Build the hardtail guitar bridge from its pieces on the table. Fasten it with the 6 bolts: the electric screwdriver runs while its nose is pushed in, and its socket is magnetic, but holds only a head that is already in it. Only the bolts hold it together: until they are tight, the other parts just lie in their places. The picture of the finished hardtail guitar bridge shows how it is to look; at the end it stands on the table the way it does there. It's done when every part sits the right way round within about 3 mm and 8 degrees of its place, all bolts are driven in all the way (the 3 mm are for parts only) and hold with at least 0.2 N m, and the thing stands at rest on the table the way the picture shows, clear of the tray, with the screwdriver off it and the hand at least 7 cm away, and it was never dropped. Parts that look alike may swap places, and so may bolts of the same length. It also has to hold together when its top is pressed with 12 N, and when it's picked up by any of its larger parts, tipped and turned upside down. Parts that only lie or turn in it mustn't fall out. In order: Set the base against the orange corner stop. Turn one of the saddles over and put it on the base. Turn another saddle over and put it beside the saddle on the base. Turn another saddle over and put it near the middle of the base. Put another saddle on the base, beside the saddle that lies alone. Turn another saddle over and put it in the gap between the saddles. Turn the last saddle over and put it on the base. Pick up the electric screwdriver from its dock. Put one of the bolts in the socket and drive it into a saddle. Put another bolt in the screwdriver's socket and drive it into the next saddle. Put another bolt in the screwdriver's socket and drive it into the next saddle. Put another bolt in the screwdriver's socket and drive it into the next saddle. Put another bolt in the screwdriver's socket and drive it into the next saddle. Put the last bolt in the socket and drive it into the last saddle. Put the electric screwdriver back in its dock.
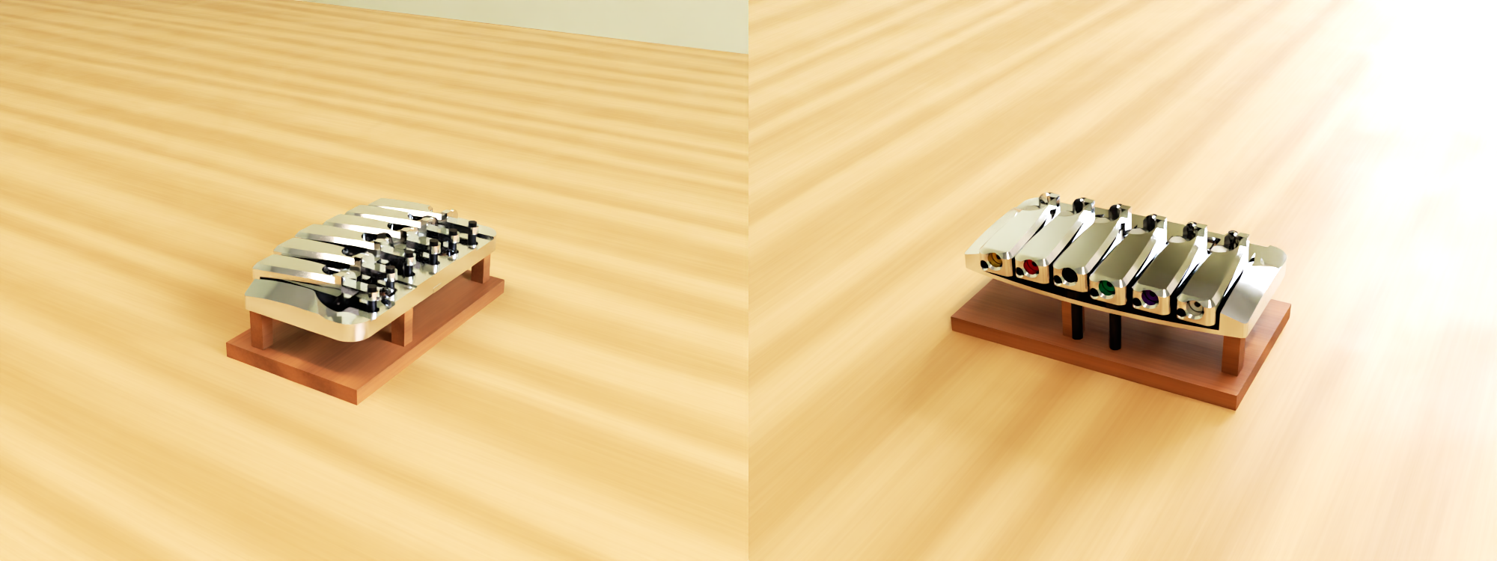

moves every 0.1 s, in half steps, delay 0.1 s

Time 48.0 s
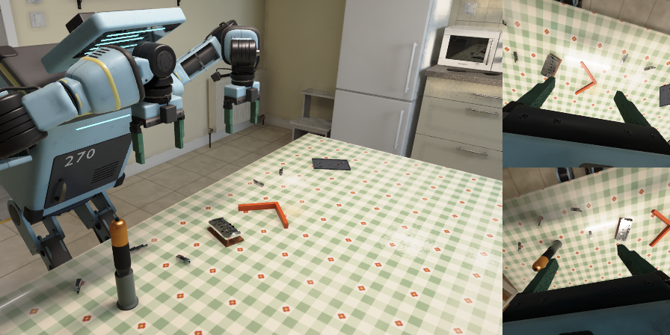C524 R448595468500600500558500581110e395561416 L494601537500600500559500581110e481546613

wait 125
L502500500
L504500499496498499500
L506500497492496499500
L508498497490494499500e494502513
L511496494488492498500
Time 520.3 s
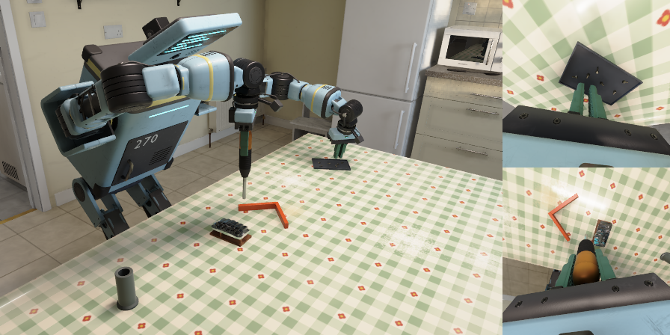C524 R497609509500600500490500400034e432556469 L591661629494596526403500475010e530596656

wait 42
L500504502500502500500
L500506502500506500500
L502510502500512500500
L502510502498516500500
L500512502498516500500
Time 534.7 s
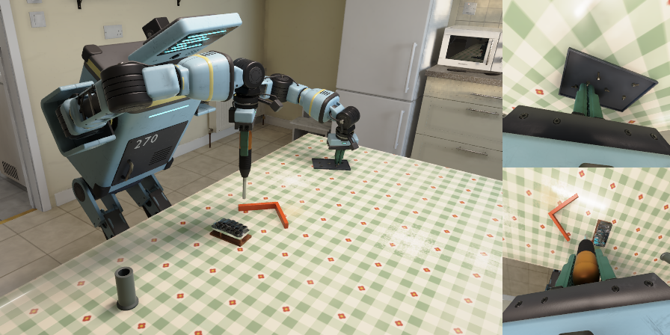C524 R497609509500600500490500400034e432556469 L592668630498597526400500492002e530598657

L498482500
L495466493
L485452482
L466456460495502505500
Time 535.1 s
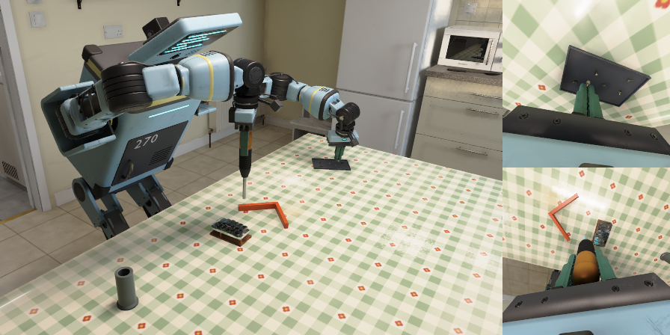C524 R497609509500600500490500400034e432556469 L589659627498597525400500493002e529596659

L445474437489506508500
L433490423484508512500
L430496417478510515500
L431500415472512516500
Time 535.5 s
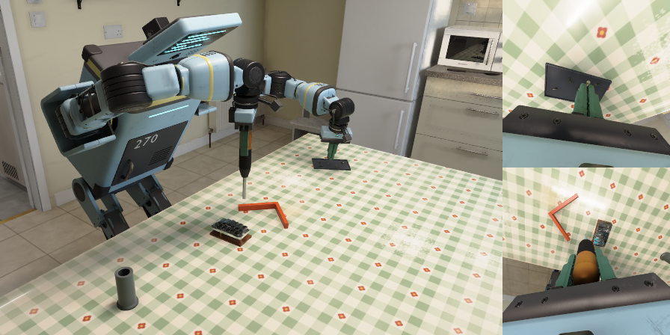C524 R497609509500600500490500400034e432556469 L577657612492599515400492499002e529595660

L431502413470512516500e500502500
L431504415470512516500
L431504415468514517500
L431504415468514515500
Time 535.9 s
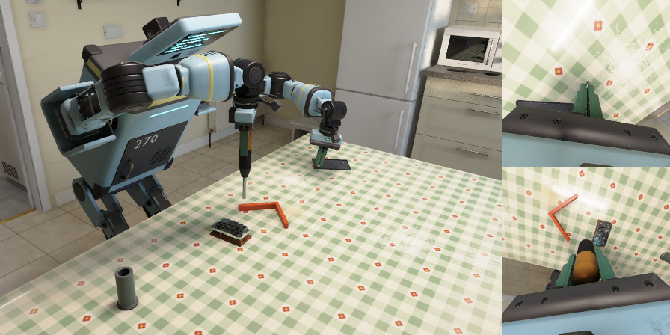C524 R497609509500600500490500400034e432556469 L562658594481598494402482512002e529597660

L431502415467512513500
L431500413467512513500
L429498413467512513500e503510490
L429498415467512511500
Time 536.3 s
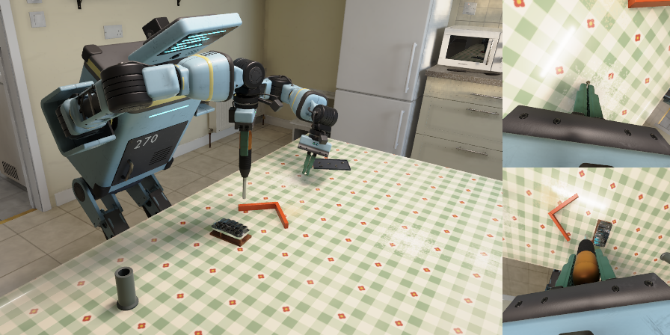C524 R497609509500600500490500400034e432556469 L546657573470591471406478527002e529600658

L431500415465510509500
L432502417465510509500
L434500416465510507500
L434500416465510507500e505524477
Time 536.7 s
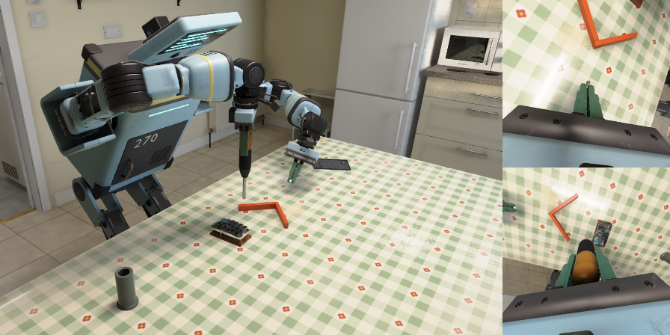C524 R497609509500600500490500400034e432556469 L533657557463581454410481538002e530605655

L431500415465508507500
L431498415464508505500
L434500416464508503500
L436500416464506503500
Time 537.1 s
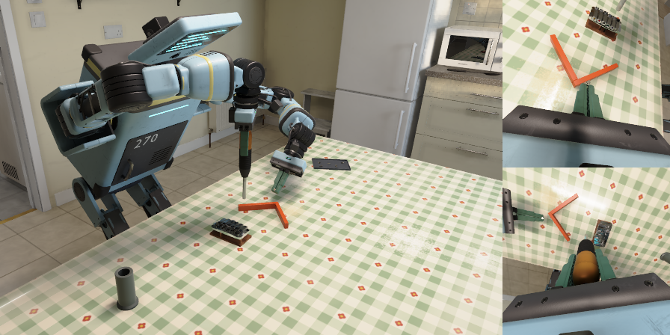C524 R497609509500600500490500400034e432556469 L517657536456564436414490549002e531612648

L435500414466504503500e500542454
L436496416470504502500
L438494420476504501500
L446492431484502500500
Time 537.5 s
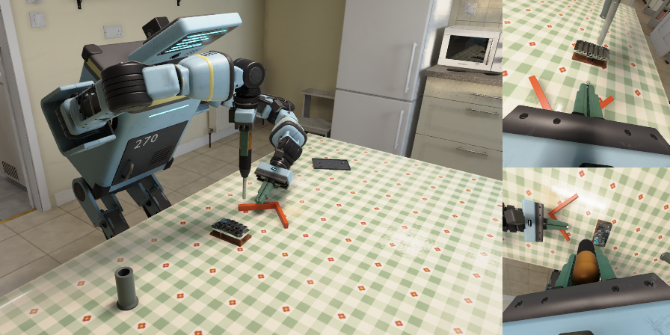C524 R497609509500600500490500400034e432556469 L503656518453549426415499553002e530620637

L456488444e505502447
L470488460
L484488474
L492492489
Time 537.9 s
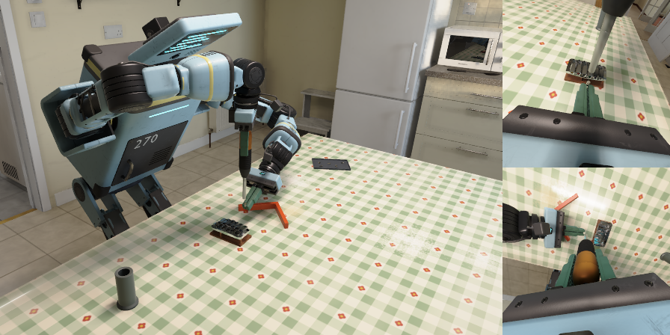C524 R497609509500600500490500400034e432556469 L498654510454548426415500553002e531620628

hold
hold
L500500500
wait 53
L500498500
hold
L500496500
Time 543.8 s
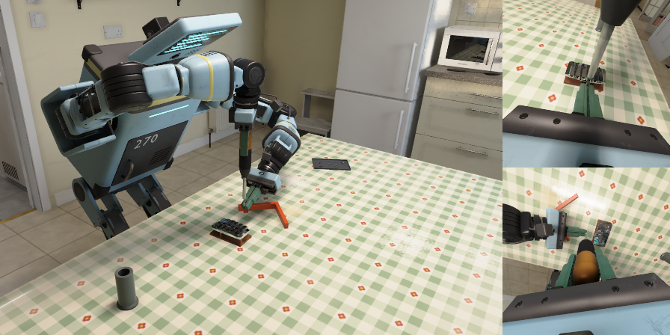C524 R497609509500600500490500400034e432556469 L498653510454548426415500553002e532620627

L500492500
L500490498
L500490498
L500490500
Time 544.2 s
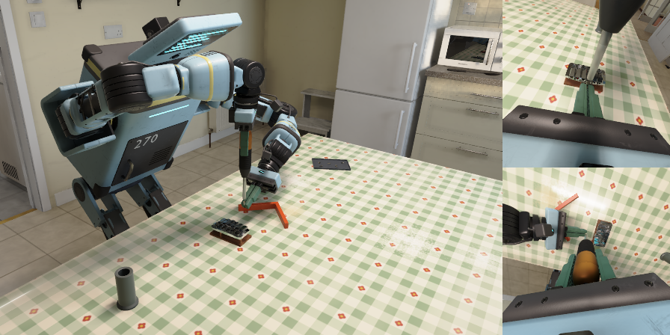C524 R497609509500600500490500400034e432556469 L498652510454548426415500553002e532619627

L500492502
hold
L500498500
L500496498
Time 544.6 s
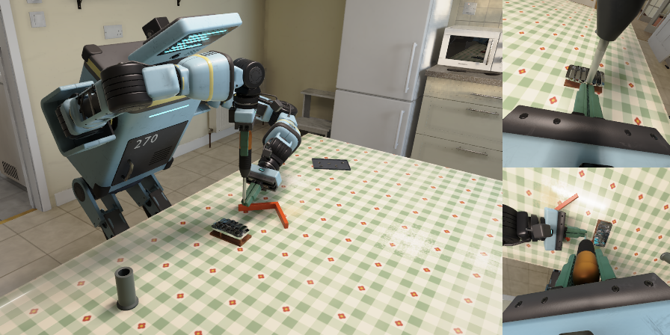C524 R497609509500600500490500400034e432556469 L498651510454548426415500553002e532618627

L500494500
hold
hold
hold
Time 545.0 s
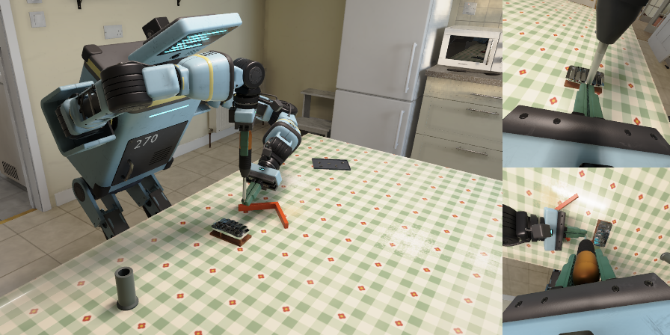C524 R497609509500600500490500400034e432556469 L498650510454548426415500553002e532618627

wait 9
R502496500
hold
R502496500
hold
R500496502
hold
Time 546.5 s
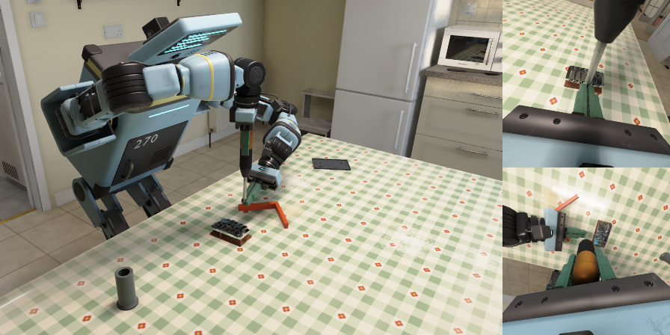C524 R498609509500600500490500400034e432556469 L498650510454548426415500553002e532618627

R498496502
hold
R496496501
hold
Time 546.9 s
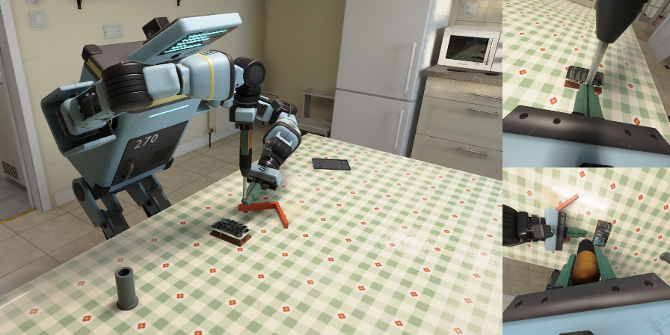C524 R497608510500600500490500400034e432556469 L498650510454548426415500553002e532618627

R498496498
R501498496
hold
R502496500500512500500
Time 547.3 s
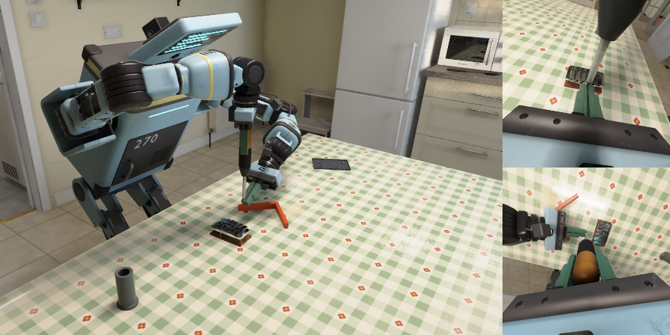C524 R498608509500600500490500400034e432556469 L498650510454548426415500553002e532618627

R501496504500528500500
R501496504500538500500
R500498502500538500500
R500496500500538500500
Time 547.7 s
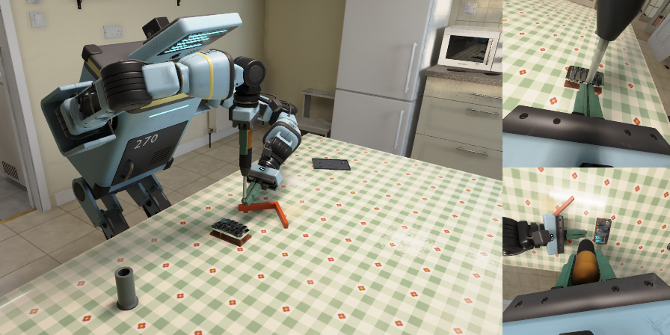C524 R498608509500600500466500406034e432555470 L498650510454548426415500553002e532618627

R498496500500538500500
R498496500500538500500
R498498498500538500500
R500498498500538500500
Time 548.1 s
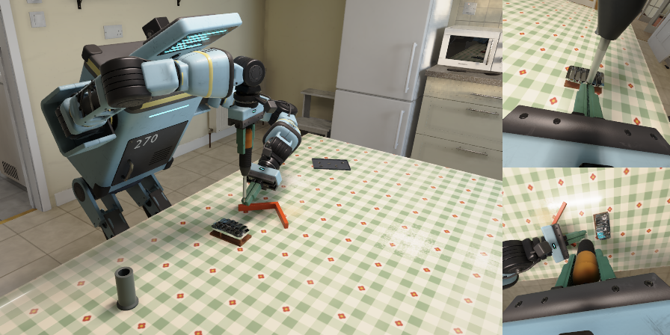C524 R497608509500600500444500417034e431553470 L498650510454548426415500553002e532618627

R500496498500538500500
R502496500500538500500
R502496502500538500500
R500496502500538500500
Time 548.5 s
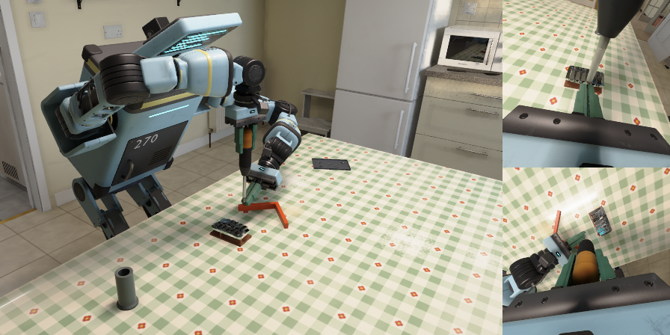C524 R497608509500600500422500437034e431551471 L498650510454548426415500553002e532618627

R498496500500538500500
R498498500500538500500
R500498500500538500500
R500496502500526500500
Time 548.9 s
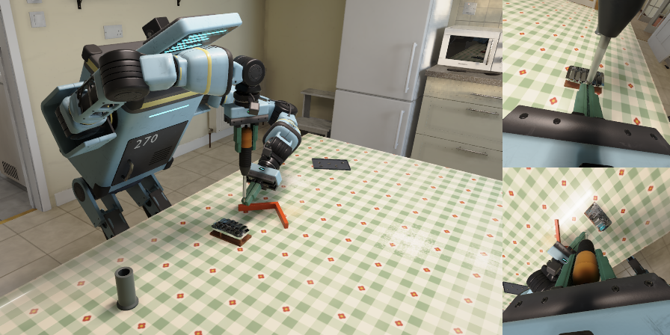C524 R497608509500600501408500462034e430550472 L498650510454548426415500553002e532618627

hold
hold
hold
Re527596460
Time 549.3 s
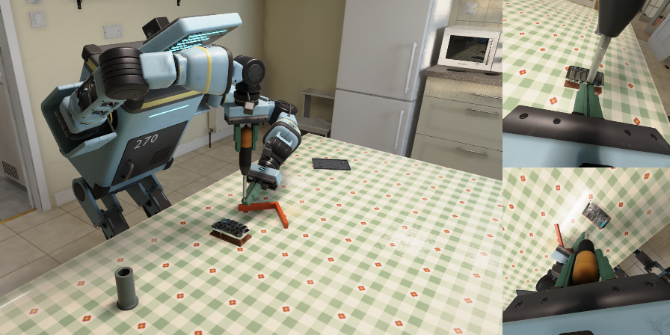C524 R497607510500600501405500469034e430549472 L498650510454548426415500553002e532618627

hold
hold
hold
R498496502
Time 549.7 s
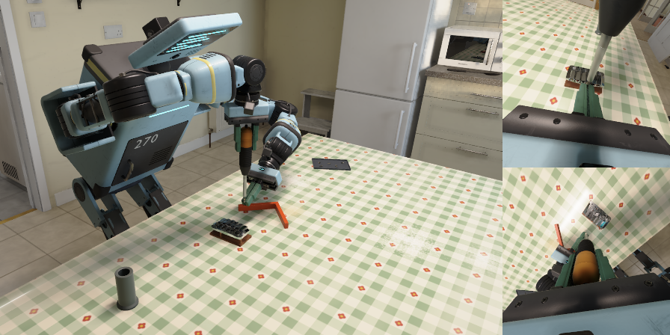C524 R497607509500600501405500469034e433561467 L498650510454548426415500553002e532618627

hold
hold
R502498502
R500496502
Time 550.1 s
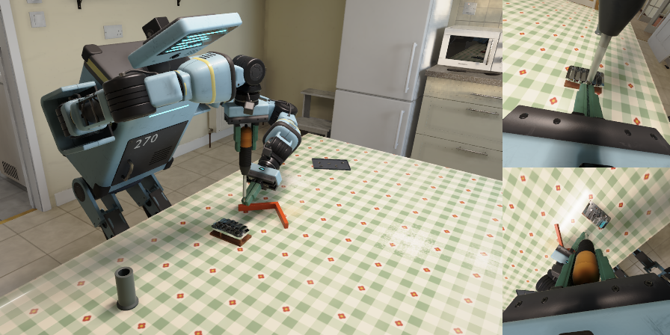C524 R497607509500600501405500469034e434561468 L498650510454548426415500553002e532618627

R496496501
hold
R498498498
R500496498
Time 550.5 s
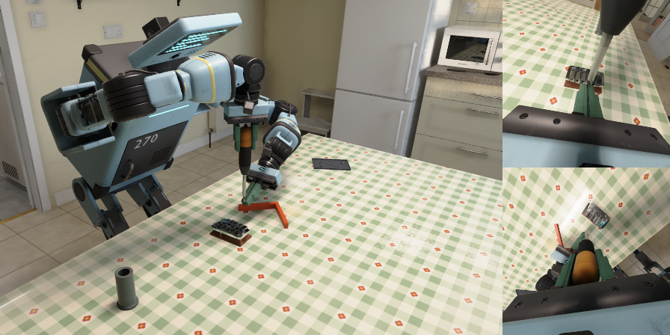C524 R497607509500600501405500469034e433561467 L498650510454548426415500553002e532618627

R501496496
R504496497
hold
R502498502
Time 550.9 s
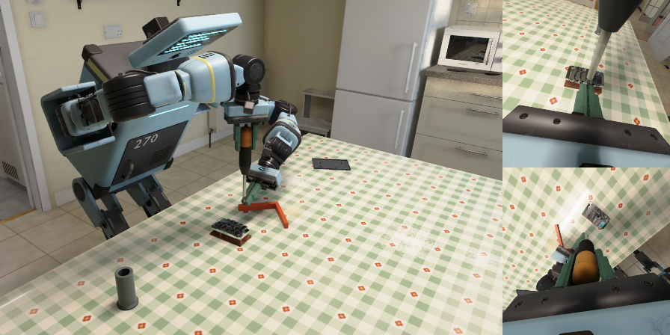C524 R497607509500600501405500469034e433561467 L498650510454548426415500553002e532618627

R501498504500496500500
R499496504500482500500
R496496503500468500500
R498498498500462500500
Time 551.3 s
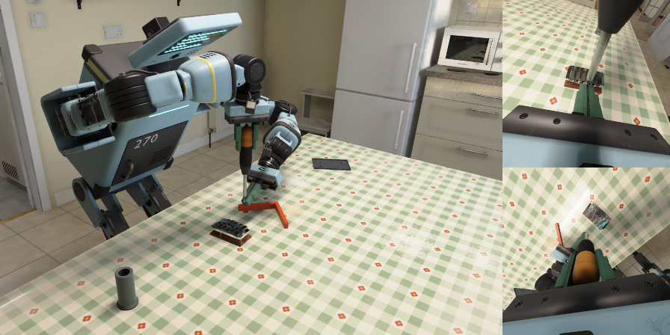C524 R497606510500600501410500457034e434562467 L498650510454548426415500553002e532618627

R500498498500462500500
R500496498500462500500
R500496500500462500500
R500496500500462500500
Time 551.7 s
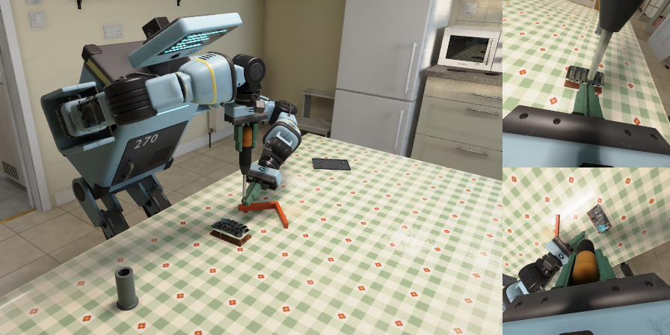C524 R497606509500600501423500436034e434563467 L498650510454548426415500553002e532618627

R502498500500462500500
R502496502500462498500
R500496502500462498500
R498496502500462500500 L498500500
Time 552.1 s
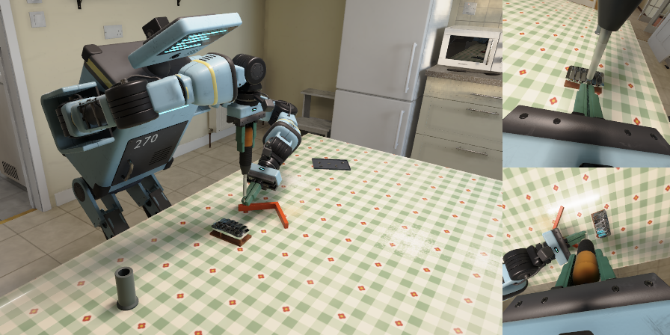C524 R498606509500600500448500415034e435565467 L498650510454548426415500553002e532618627

R498498500500462500500
R500498500500462500500
R500496500500462500500
R500496500500462500500
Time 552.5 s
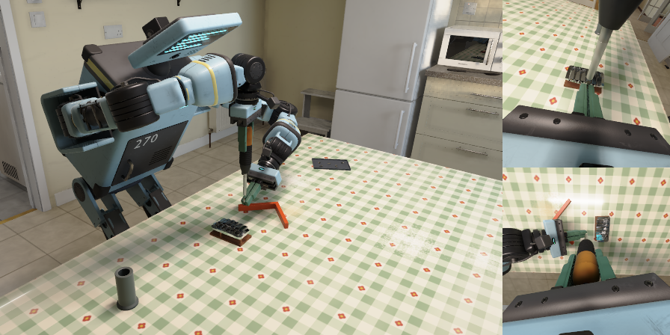C524 R498606509500600500475500403034e435566467 L498650510454548426415500553002e532618627

R500498500500466500500 L500500500
R500498500500480500500
hold
hold
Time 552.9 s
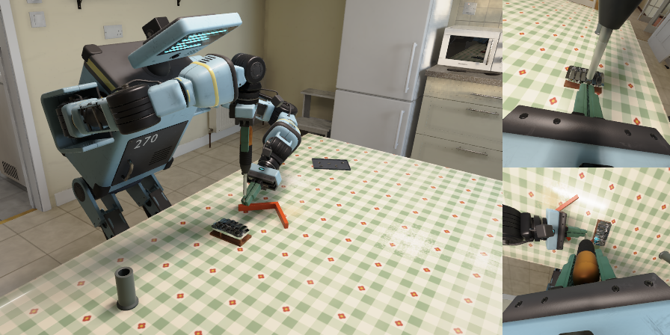C524 R498606509500600500491500400034e435567467 L498650510454548426415500553002e532618627

hold
Re514542498
hold
hold
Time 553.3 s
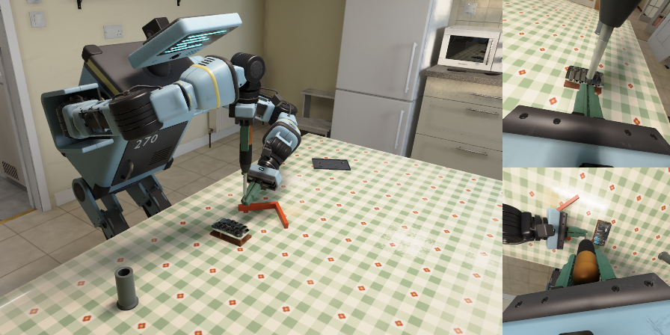C524 R498606509500600500490500400034e437573466 L498650510454548426415500553002e532618627

hold
R496496501 L500500500
hold
R496496501
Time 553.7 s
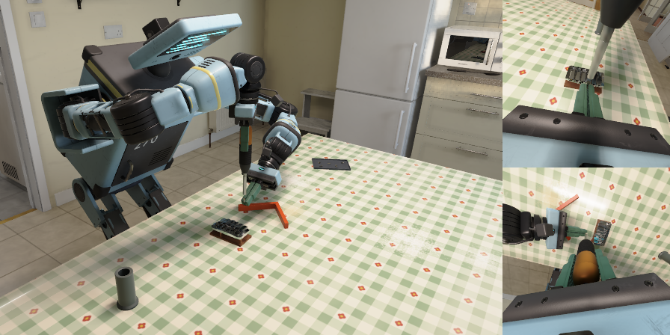C524 R497605509500600500490500400034e437572466 L498650510454548426415500553002e532618627

hold
R498498498
R502498498
R504496497
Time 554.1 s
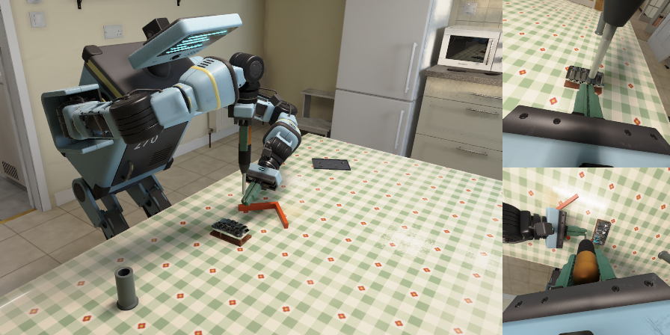C524 R497605509500600500490500400034e437572466 L498650510454548426415500553002e532618627

R504496499
R502498502
R503498504
R501496504
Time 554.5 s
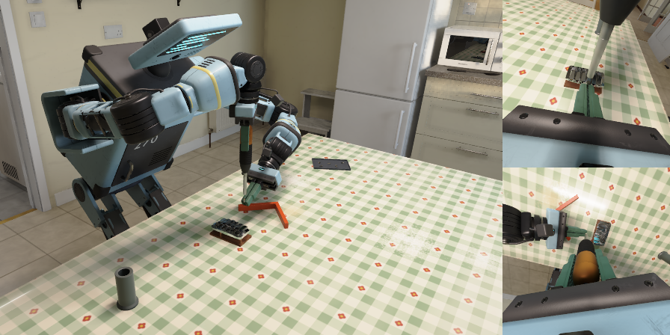C524 R498605509500600500490500400034e437572467 L498650510454548426415500553002e532618627

R499496504
R496496503
R496496501500508500500
R497496496500522500500
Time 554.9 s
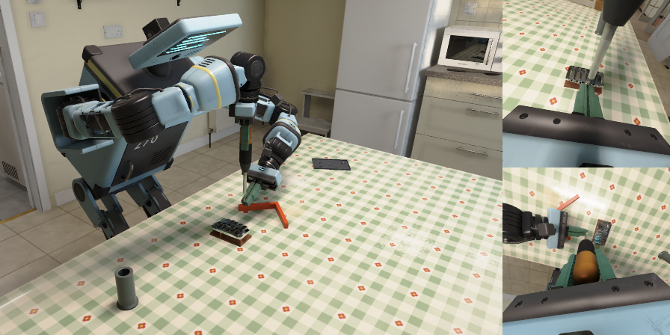C524 R497605510500600500488500401034e437572467 L498650510454548426415500553002e532618627

R499498496500534500500
R502498498500538500500
R502496500500538500500
R500496502500538500500
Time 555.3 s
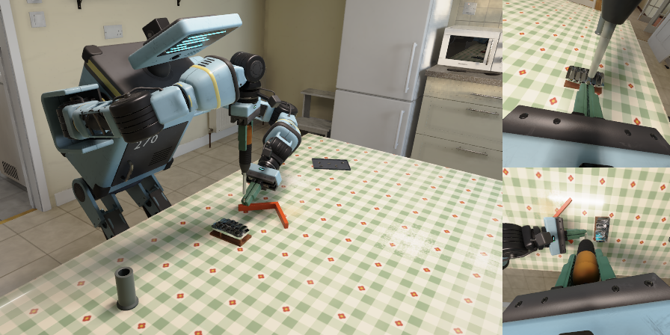C524 R497605509500600501459500409034e437571466 L498650510454548426415500553002e532618627

R500496502500538500500
R500496502500538500500
R498496500500538500500
R498498500498538500500
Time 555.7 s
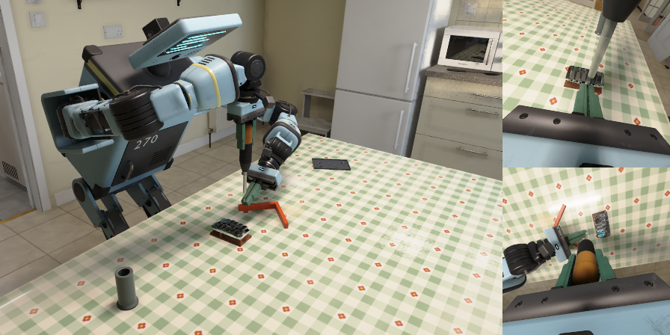C524 R497604509500600501437500422034e436570467 L498650510454548426415500553002e532618627

R498498500500538500500
R498496500500538500500
R498494500500538500500
R500496500500538500500
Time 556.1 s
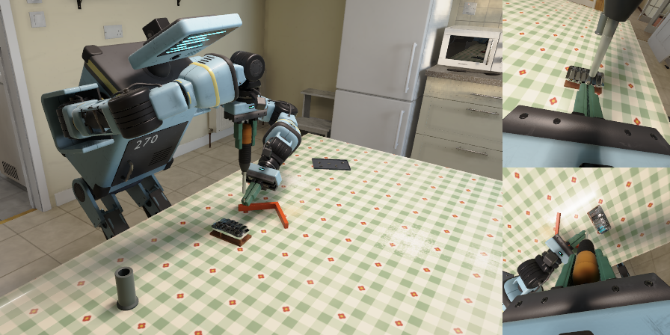C524 R497604509500600500418500443034e436569467 L498650510454548426415500553002e532618627

R502498500500538500500
R502498500500538500500
R500496500500530500500
R498496500500516500500
